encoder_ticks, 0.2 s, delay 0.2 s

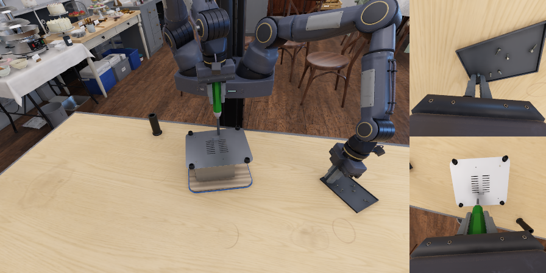R joints -47 43 -13 92 -8 58 21, 415 50 284, 0 0 -100, 36 -93 0, 27. L joints 54 59 20 77 -27 42 -99, 455 455 17, 7 -26 -96, 96 28 0, 9. Torso joints 594. Camera 1000 199 657, -71 -25 -66, -26 96 -8
1511,2540,1898,3099,1956,2704,2282,27,2661,2723,2270,2921,1739,2521,918,9,594

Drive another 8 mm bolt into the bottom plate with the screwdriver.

1510,2542,1896,3103,1953,2696,2285,0,2662,2724,2271,2918,1739,2523,917,0,594
